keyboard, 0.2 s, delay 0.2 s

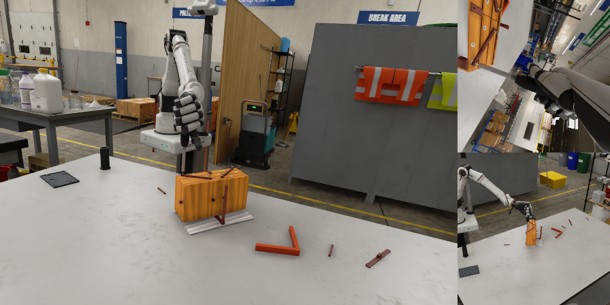R -176 189 780, -57 31 -76, 79 -5 -61, 0, tips 91 136 113, 31 55 103, 8 51 79, -17 53 70, -42 61 68. Base. Camera 503, 3 30 95, 100 -10 0

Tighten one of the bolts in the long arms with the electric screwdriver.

> f1 s1
